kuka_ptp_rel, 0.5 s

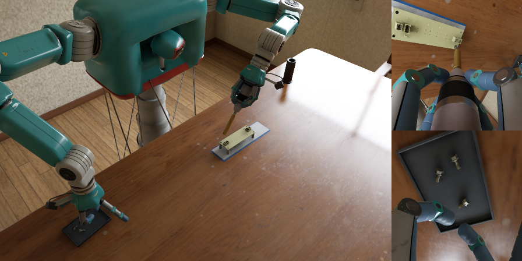R joints 88 93 -122 111 -88 47 89, 352 -482 26, 0 0 -100, -53 85 0, 10, tips 0 -12 111, 96 0 109, 0 12 111, -96 0 109. L joints 68 51 -59 114 -86 63 43, 411 66 160, -2 -57 -82, 89 -39 25, 27, tips 0 21 121, 20 0 122, 0 -19 122, -20 0 122. Torso joints 395. Base. Camera 917 -643 816, -52 52 -67, 70 71 1

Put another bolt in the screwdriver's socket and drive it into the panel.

R: PTP_REL {A1 -1.85, A2 -0.41, A3 -0.43, A4 -0.60, A5 -0.85, A6 -1.95, A7 -0.77}
R: GRIP(10.1)
L: GRIP(12.1)
